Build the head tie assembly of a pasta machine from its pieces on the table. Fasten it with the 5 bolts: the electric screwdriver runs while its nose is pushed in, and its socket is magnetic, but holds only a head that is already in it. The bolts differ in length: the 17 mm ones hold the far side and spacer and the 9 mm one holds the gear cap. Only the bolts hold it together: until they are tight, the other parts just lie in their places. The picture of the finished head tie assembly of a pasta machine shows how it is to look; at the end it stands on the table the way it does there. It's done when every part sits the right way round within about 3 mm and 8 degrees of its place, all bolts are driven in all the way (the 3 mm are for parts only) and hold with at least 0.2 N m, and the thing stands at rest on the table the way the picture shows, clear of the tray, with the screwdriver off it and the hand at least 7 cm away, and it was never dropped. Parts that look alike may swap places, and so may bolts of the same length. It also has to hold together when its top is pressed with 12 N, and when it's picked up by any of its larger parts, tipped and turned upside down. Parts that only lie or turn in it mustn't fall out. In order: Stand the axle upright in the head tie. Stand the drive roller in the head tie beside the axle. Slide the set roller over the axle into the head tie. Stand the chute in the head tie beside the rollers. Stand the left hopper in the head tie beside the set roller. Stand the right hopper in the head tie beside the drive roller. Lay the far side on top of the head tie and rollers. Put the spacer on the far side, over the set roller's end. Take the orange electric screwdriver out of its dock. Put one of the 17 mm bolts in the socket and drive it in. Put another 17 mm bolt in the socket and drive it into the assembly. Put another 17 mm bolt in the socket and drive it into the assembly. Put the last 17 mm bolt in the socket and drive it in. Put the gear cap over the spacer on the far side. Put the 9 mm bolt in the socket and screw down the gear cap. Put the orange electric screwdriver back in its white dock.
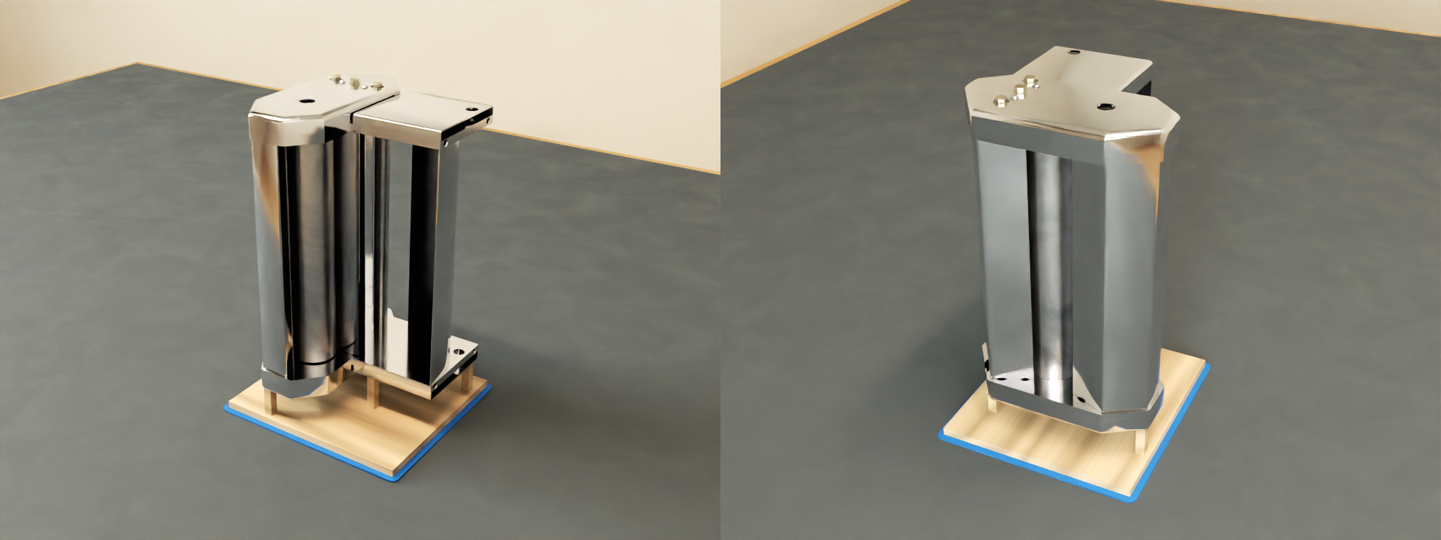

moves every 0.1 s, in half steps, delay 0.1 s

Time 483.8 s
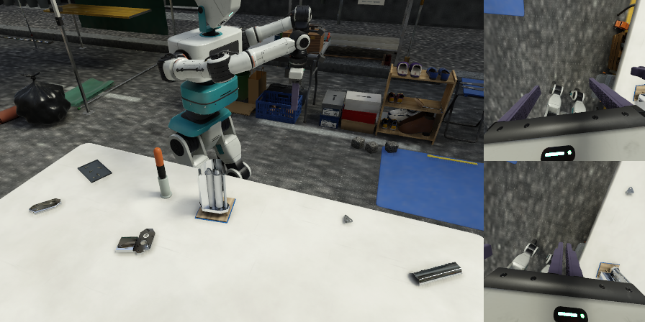C535 R549649564501600501478501403008e480598540 L558637618499600498486498401126e566591691

R487502479502504499500 L496500477502506499500 B485499551
R486502478500506500500 L496500477502506499500 B487499544
R485500476500506500500 L496500477500506500500 B489500536
R485500473500506500500 L496500474500506500500 B492500527
R484500472500508500500 L495500470500508500500 B495500518
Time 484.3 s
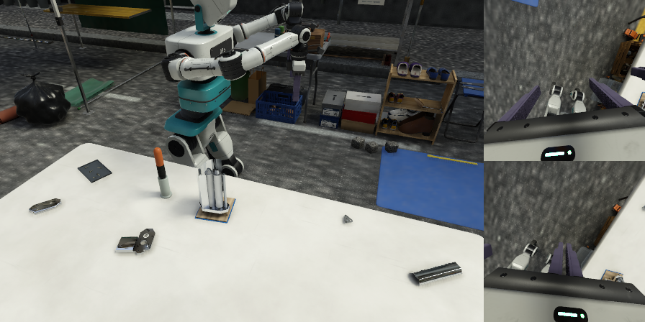C535 R553649582501600501491501400008e488598546 L554637637500600499500499400126e549590710

R481500466500508500500 L497500466500508500500 B497500509
R481500469501508502500 L497500469500508500500e499490472 B502500502
R483500475501506502500 L496500474500506500500 B510500500
R490502482500504500500 L500502482500504500500 B520500500
R498504491 L503504492 B530500500
